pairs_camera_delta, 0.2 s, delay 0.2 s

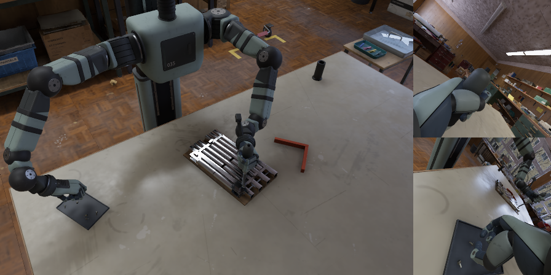R -433 201 1075, -1 70 71, 90 -31 31, 4, tips 15 27 90, 15 51 91, 5 36 62, -9 34 55. L 91 84 979, -67 44 -60, -74 -41 53, 0, tips 31 -55 85, 16 -28 62, 5 -27 61, -7 -24 58. Base. Camera 939, 1 -70 -71

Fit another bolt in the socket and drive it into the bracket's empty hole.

R: position x=+2 y=+15 z=+16 rotation rx=+0.1 ry=+0.3 rz=+1.0 grip=-1 thumb thumb_x=+0 thumb_y=+0 thumb_z=+0 index index_x=+0 index_y=+0 index_z=+0 middle middle_x=+0 middle_y=+0 middle_z=+0 ring ring_x=+0 ring_y=+0 ring_z=+0 | L: position x=+0 y=+0 z=+0 rotation rx=+0.2 ry=+0.1 rz=-0.1 thumb thumb_x=-3 thumb_y=-7 thumb_z=-4 index index_x=+2 index_y=-9 index_z=-17 middle middle_x=+0 middle_y=-10 middle_z=-14 ring ring_x=-1 ring_y=-11 ring_z=-15 | base forward=+0 left=+0 turn_left=+0.0
